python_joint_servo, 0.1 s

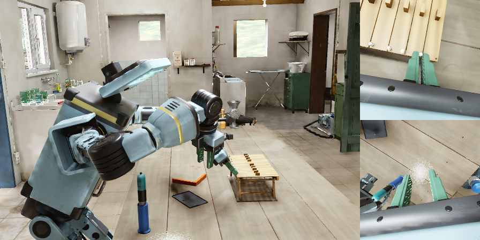R joints 131 66 -80 99 -65 98 -2, 476 -337 1064, -1 33 -94, 65 -71 -26, 32. L joints 115 18 -96 93 -132 76 83, 626 39 887, 62 0 -78, 0 -100 0, 6. Torso joints 381. Base. Camera 412 -1387 1416, -1 98 -20, 100 1 -3
right.servo_j([2.293, 1.158, -1.402, 1.723, -1.129, 1.719, -0.039])
right.gripper.move(0.032)
left.servo_j([2.014, 0.311, -1.679, 1.629, -2.310, 1.324, 1.454])
left.gripper.move(0.006)
torso.move(0.381)
base.move(0.000, 0.000, 0.000)

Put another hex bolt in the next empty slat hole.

right.servo_j([2.293, 1.157, -1.402, 1.722, -1.129, 1.719, -0.040])
left.servo_j([2.014, 0.311, -1.679, 1.627, -2.311, 1.322, 1.453])
left.gripper.move(0.000)
